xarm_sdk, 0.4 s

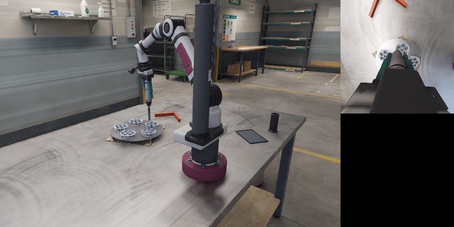R 442 -152 188, -2 -12 -99, -98 19 0, 32. Camera -425 704 510, 61 -72 -33, -77 -64 -1
arm.set_servo_cartesian([442.3, -151.9, 188.1, -179.9, -7.0, -101.1])
arm.set_gripper_position(344)

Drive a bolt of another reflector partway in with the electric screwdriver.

arm.set_servo_cartesian([442.4, -151.8, 186.1, -180.0, -7.0, -101.1])
arm.set_gripper_position(0)
